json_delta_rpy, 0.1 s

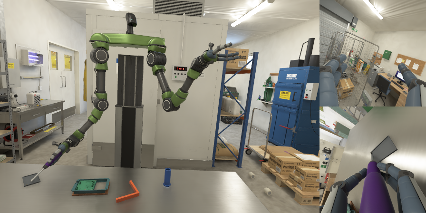R 403 -436 844, 77 -35 -53, -63 -35 -69, 18, tips 0 -18 144, 12 18 146, -12 17 146. L 564 605 1589, 59 77 23, 73 -64 25, 118, tips 0 68 145, 12 -67 146, -12 -67 147. Base. Camera 1471 210 1433, -98 4 -17, 3 100 6

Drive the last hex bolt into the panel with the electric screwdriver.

{"right": {"position": {"x": 2.6, "y": -2.0, "z": -2.3}, "rotation": {"roll": 0.2, "pitch": 0.0, "yaw": -0.1}, "grip": 0.03}, "left": {"grip": 0.93}}
